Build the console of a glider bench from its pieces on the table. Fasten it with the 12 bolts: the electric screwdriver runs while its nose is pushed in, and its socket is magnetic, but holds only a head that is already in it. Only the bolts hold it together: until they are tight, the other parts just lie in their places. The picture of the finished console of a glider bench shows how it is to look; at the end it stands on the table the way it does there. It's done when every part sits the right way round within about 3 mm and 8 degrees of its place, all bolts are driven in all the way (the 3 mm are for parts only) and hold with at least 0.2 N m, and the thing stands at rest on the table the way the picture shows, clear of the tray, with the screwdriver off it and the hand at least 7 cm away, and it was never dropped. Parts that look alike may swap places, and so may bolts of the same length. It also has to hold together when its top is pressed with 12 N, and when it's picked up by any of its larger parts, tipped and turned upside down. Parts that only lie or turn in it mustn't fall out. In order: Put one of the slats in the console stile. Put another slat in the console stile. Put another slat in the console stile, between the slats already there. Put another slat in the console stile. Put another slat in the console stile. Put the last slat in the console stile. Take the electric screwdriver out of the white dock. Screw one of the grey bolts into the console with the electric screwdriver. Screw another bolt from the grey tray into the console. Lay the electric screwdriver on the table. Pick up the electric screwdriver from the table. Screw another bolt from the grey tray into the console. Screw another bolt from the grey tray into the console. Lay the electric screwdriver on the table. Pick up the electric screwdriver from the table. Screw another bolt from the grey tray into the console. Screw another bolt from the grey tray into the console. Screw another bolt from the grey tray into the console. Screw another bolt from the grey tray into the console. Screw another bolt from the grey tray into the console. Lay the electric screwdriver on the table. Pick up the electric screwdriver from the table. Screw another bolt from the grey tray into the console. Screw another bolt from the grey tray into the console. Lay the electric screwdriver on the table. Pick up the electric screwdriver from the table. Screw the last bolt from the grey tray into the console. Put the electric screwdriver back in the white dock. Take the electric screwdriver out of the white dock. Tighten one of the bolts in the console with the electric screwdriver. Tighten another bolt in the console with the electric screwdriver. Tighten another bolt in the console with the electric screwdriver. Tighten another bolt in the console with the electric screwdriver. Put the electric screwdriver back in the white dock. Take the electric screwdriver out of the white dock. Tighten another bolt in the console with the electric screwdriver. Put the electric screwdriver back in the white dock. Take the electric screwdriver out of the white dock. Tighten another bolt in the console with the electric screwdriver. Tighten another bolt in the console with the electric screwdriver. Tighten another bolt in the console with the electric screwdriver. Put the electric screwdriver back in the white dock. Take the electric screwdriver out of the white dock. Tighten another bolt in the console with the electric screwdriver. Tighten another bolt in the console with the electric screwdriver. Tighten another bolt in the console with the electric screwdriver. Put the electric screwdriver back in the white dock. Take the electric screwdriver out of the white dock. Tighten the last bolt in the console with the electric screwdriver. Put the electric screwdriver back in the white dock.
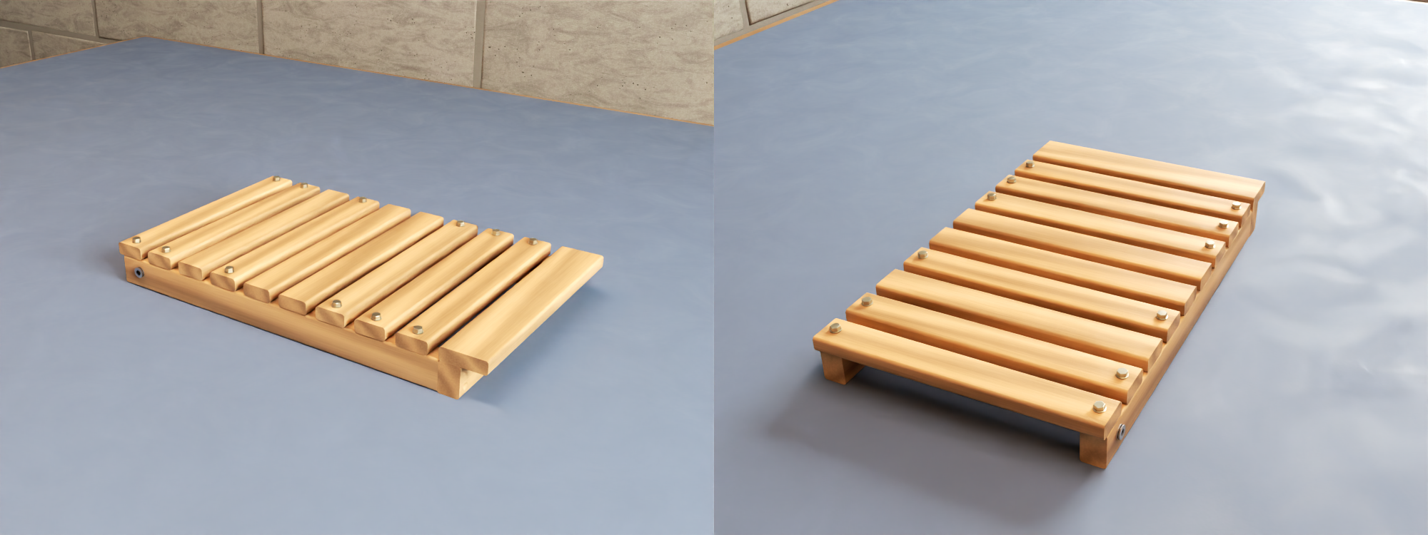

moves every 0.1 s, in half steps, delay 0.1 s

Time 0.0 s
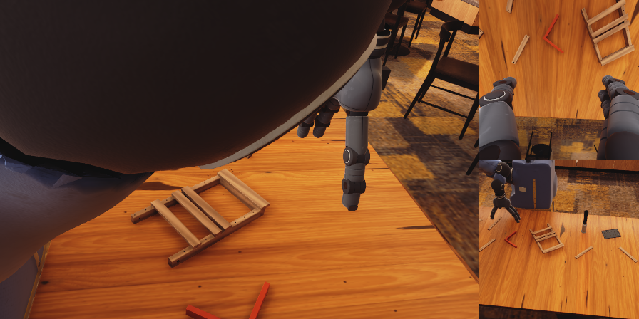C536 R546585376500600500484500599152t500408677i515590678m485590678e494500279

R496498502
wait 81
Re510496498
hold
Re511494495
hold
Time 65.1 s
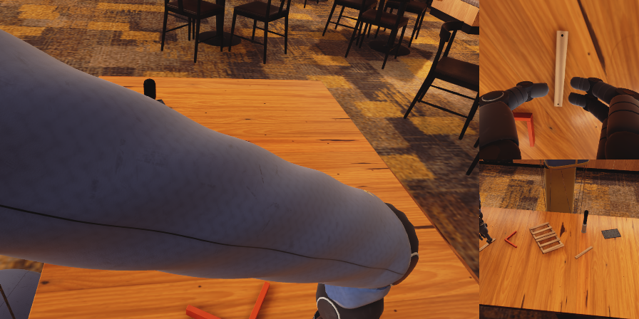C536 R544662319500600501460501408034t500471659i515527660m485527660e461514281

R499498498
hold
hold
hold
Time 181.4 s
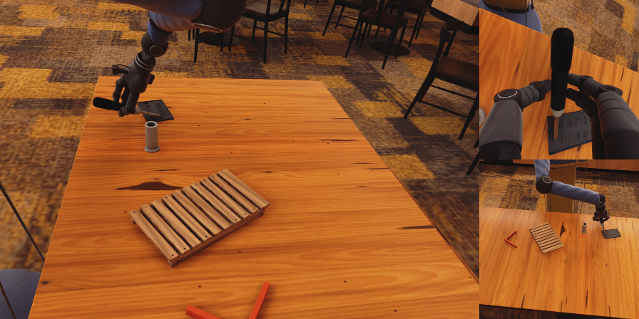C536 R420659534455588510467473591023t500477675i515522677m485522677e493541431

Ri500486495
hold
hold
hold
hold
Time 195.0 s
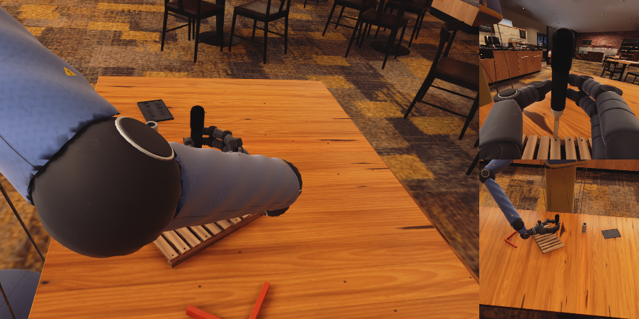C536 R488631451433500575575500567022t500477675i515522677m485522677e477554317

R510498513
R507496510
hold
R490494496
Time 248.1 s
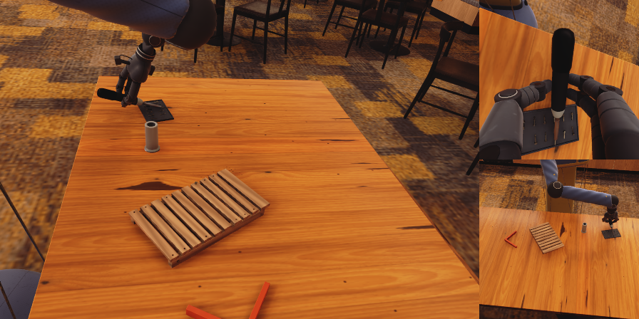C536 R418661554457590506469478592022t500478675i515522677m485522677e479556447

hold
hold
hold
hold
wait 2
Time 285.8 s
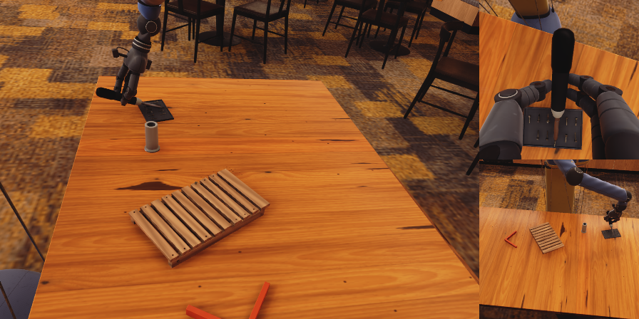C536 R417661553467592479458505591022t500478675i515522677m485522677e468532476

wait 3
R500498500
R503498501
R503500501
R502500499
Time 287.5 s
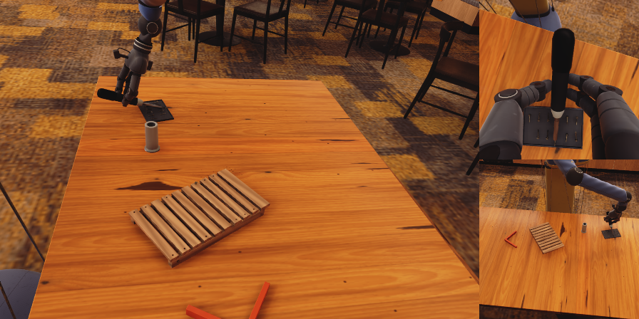C536 R418661553467592479458505591022t500478675i515522677m485522677e468532476

hold
R500496500
R500496500
hold
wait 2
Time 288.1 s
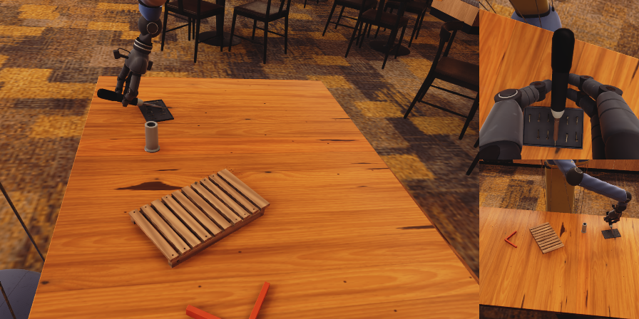C536 R418661553467592479458505591022t500478675i515522677m485522677e468532476

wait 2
R496496500
R490494496
R481492491505500502500
R472490486510502504500
R474488485511506506500i500485495
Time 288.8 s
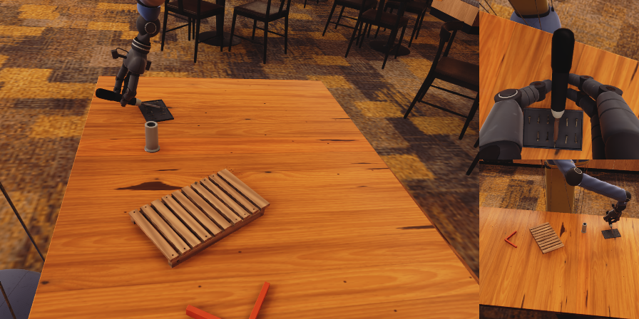C536 R416661552467592481458504591022t500478675i515522677m485522677e469533474

R482488488511506506500
R489490494509504505500
hold
hold
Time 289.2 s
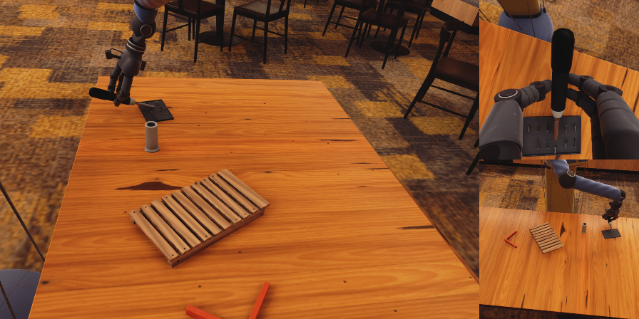C536 R412659550463592490461494592022t500478675i515522677m485522677e476535465

hold
hold
hold
hold
hold
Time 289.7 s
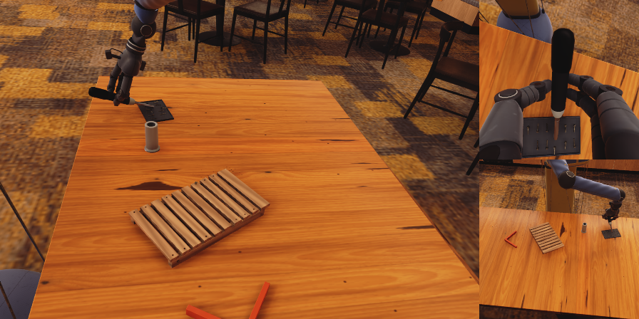C536 R412659550462592490462494592022t500478675i515522677m485522677e476535465

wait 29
R502496499
R513494501502496499500
R523494503502494499500
R524500505e494490511
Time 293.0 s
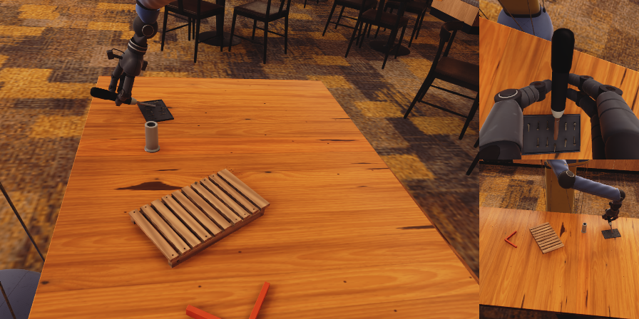C536 R415659550463592490459494591022t500478675i515522677m485522677e476534465

R518506507
R507504506
hold
hold
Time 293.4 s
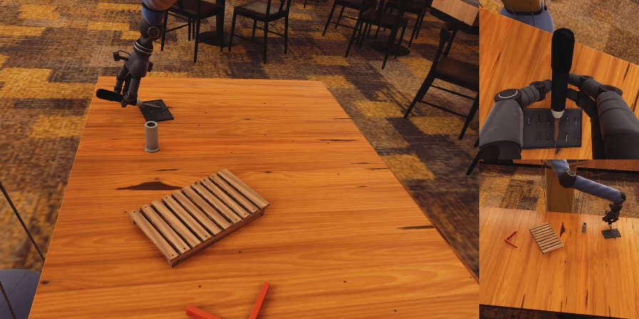C536 R417661551463592489459494591022t500478675i515522677m485522677e475534466

hold
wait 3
R501496502
R503496503
R503498501
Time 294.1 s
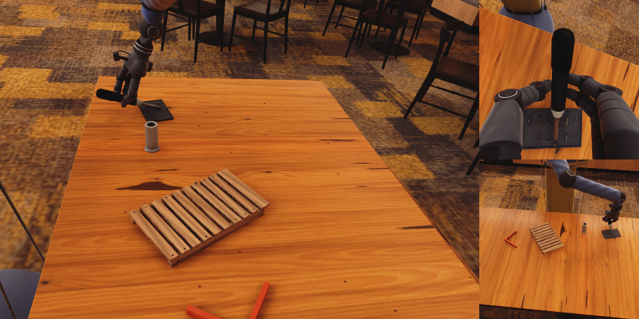C536 R417661551463592490459494591022t500478675i515522677m485522677e476534466

R500500500
R500500500
R500498500
Rm500486495
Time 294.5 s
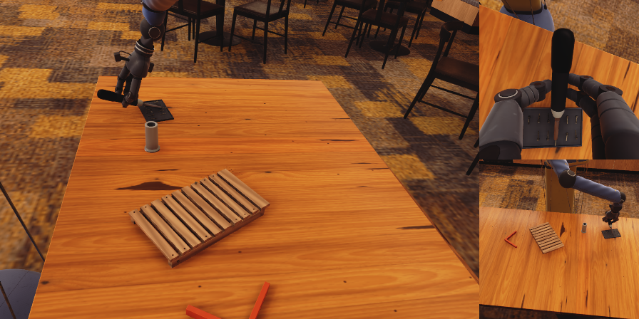C536 R418661552463592489459494591022t500478675i515522677m485522677e475534466

R500496500
R499496503
R498496505
hold
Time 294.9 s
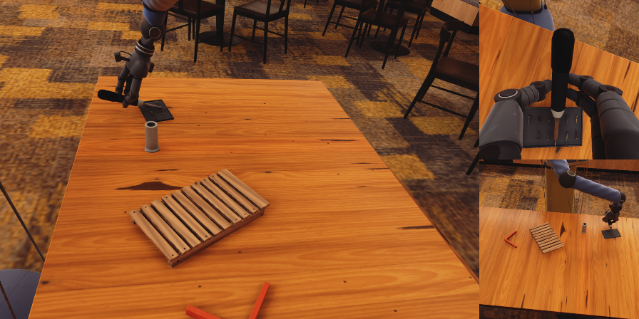C536 R418661552463592490459494591022t500478675i515522677m485522677e475534466

hold
R499496498
hold
R499496498
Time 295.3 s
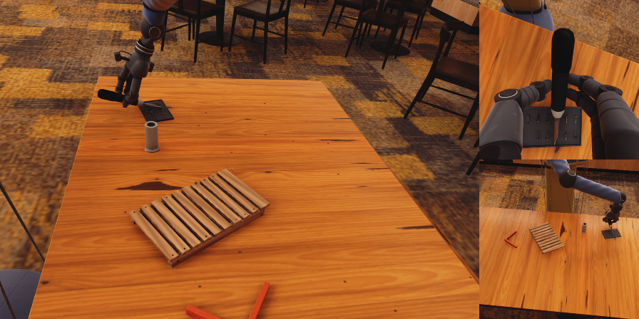C536 R418661552463592489459494591022t500478675i515522677m485522677e475534466

hold
hold
hold
hold
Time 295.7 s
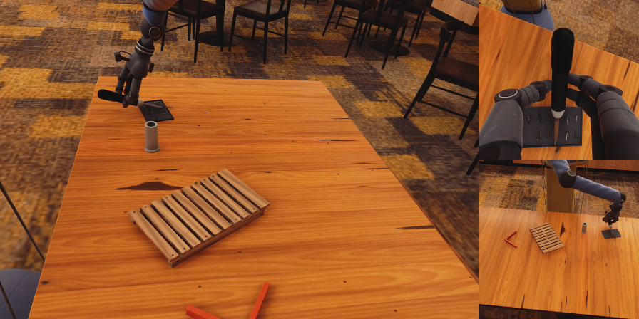C536 R418661552463592490459494591022t500478675i515522677m485522677e475534466

hold
hold
hold
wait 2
R501496502
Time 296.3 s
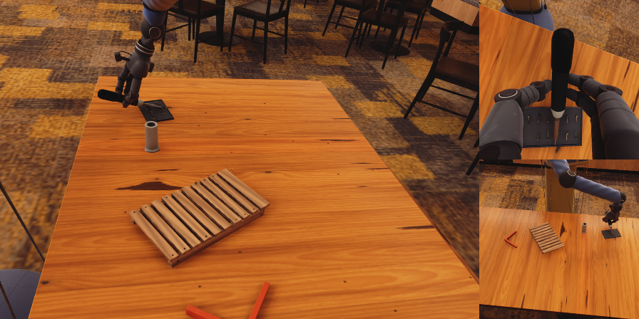C536 R418661552463592489459494591022t500478675i515522677m485522677e475534466

hold
hold
hold
hold
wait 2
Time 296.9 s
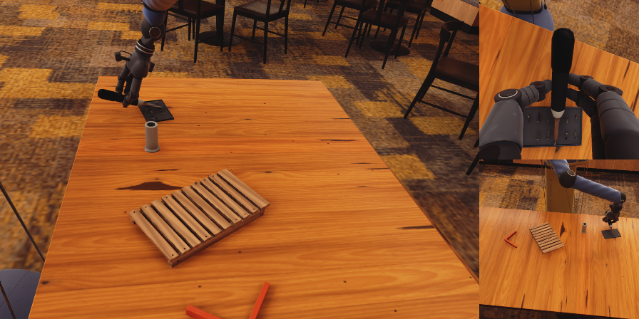C536 R418661552463592489459494591022t500478675i515522677m485522677e475534466

R496496500
R492494497
R483492490503500501500
R472490486508502503500
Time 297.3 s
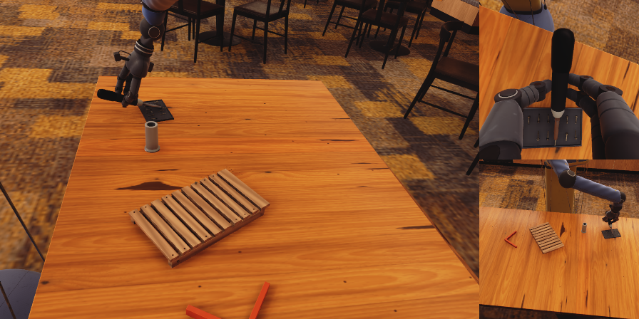C536 R417661551463592490459493591022t500478675i515522677m485522677e476534465

R470490487511506506500
R480490489514506507500
R491490493510504504500
R495492498503502503500
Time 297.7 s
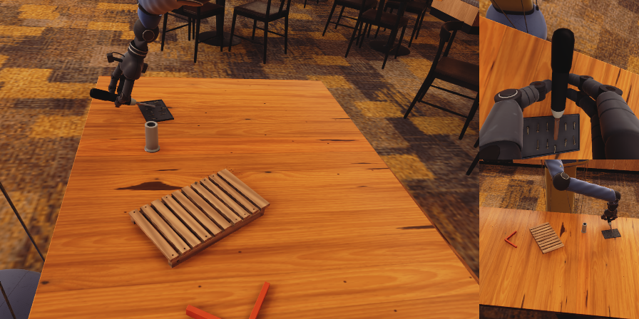C536 R413659549459591499463484591022t500478675i515522677m485522677e481538455

hold
hold
hold
hold
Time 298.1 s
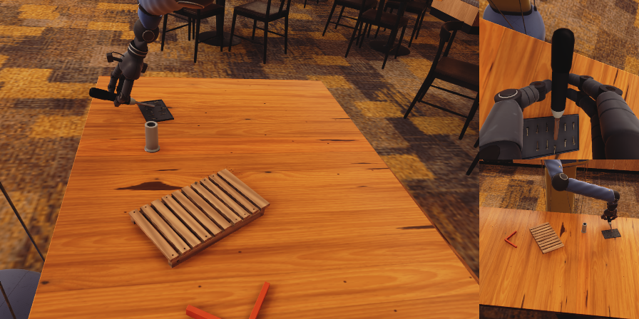C536 R412659549458591500463484592022t500478675i515522677m485522677e481538455

hold
hold
hold
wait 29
R501496506500504500500
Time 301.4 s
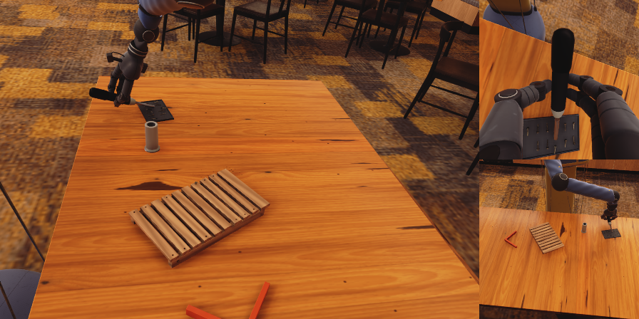C536 R412659549458591500463484592022t500478675i515522677m485522677e481538455

R508494518500510500500
R514496522500510500500
R518504516e497500508
R513506510
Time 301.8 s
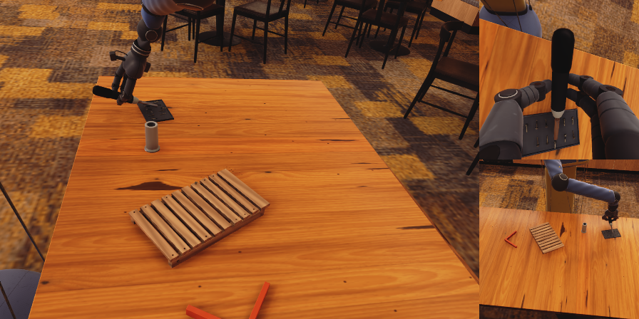C536 R415659552458591502468484593022t500478675i515522677m485522677e481539455

R506502504
R500498500
hold
hold
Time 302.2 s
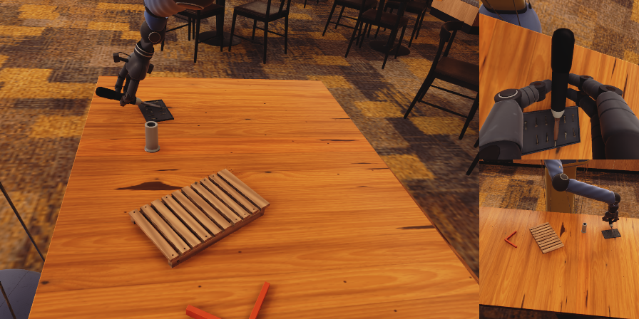C536 R416660553458591502468483593022t500478675i515522677m485522677e481538456

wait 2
R501496502
R502496504
R502500504
R501502502
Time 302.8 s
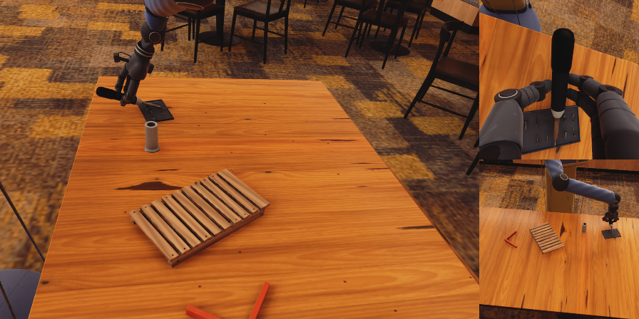C536 R417660553458591502468483593022t500478675i515522677m485522677e481538456

R499500498
R501498497
hold
hold
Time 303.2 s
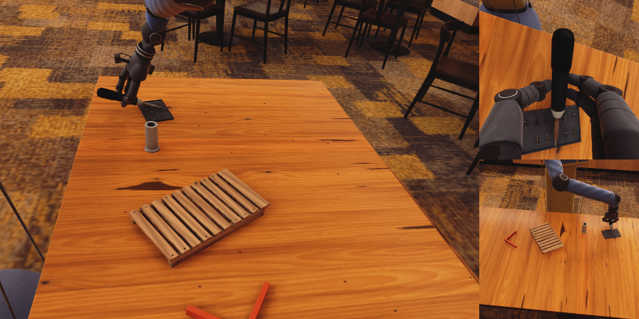C536 R418661553458591502468483593022t500478675i515522677m485522677e481539456

hold
R497496503
hold
hold
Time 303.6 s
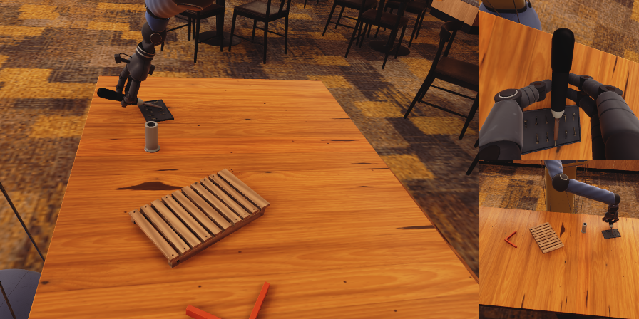C536 R418661554458591502468483593022t500478675i515522677m485522677e481539456

hold
R499498498
hold
hold
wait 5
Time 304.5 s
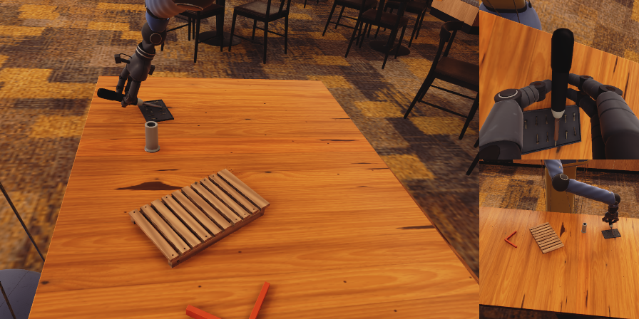C536 R418661553458591502468483593022t500478675i515522677m485522677e481539456

hold
hold
R501496502
hold
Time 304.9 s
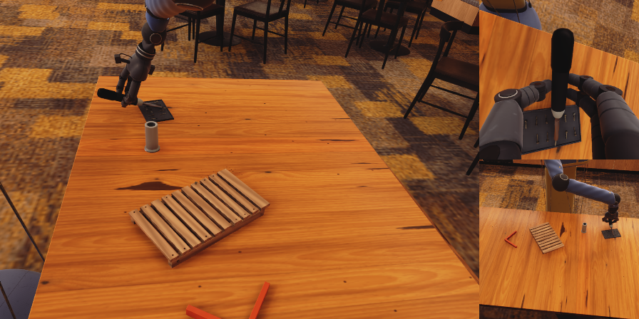C536 R418661553458591502468483593022t500478675i515522677m485522677e481539456

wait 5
R498496501
R495494498
R487494495500502500500
R476492490505504502500t500520492
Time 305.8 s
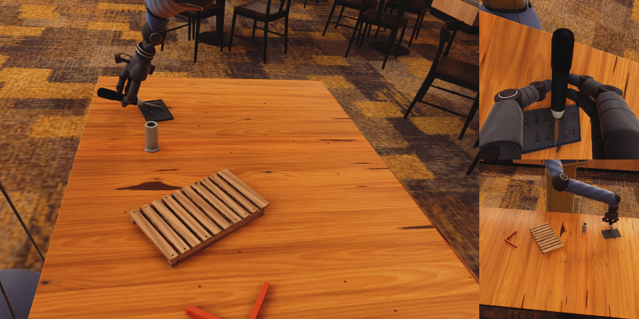C536 R418661553458591502468483593022t500478675i515522677m485522677e481539456

R470488487510506504500
R476488489513506505500
R483490492513504505500
R491494495e510506476
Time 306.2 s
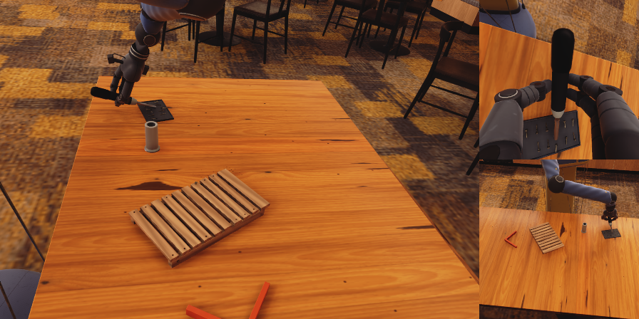C536 R413660551456589509472477593022t500478675i515522677m485522677e484542448

R496496500503502501500
hold
hold
hold
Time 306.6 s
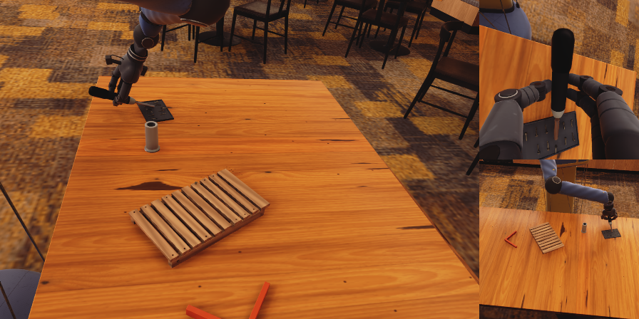C536 R412659551455588513474473593022t500478675i515522677m485522677e486543445

hold
hold
hold
hold
